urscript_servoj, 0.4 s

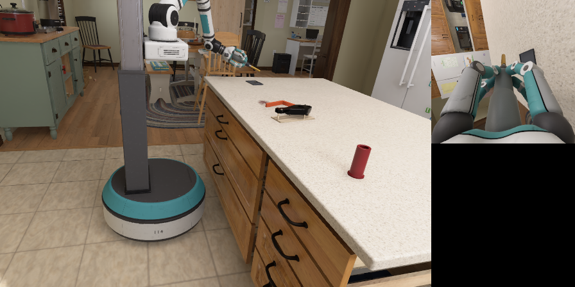R joints -51 51 101 -93 62 23, 602 318 900, 85 -36 -39, 10 83 -55, 24, tips 0 -20 146, 20 -6 145, 12 17 146, -11 16 146, -18 -6 145. Torso joints 680. Base. Camera -59 -1510 1184, 24 88 -41, 97 -24 6
servoj([-0.8892, 0.8854, 1.7702, -1.6237, 1.0888, 0.4045])
rq_move(216)
set_thumb([0.000, -0.020, 0.146])
set_index([0.020, -0.006, 0.145])
set_middle([0.012, 0.017, 0.146])
set_ring([-0.011, 0.016, 0.146])
set_little([-0.018, -0.006, 0.145])
set_torso([0.680])
set_base([0.000, 0.000, 0.0000])

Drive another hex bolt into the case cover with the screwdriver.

servoj([-0.8834, 0.8236, 1.9801, -1.9449, 1.0678, 0.1537])
rq_move(239)
set_thumb([0.001, 0.006, 0.129])
set_index([-0.019, 0.011, 0.106])
set_middle([-0.012, -0.019, 0.111])
set_ring([0.016, -0.017, 0.109])
set_little([0.017, 0.005, 0.117])
set_base([0.000, 0.000, -0.0002])
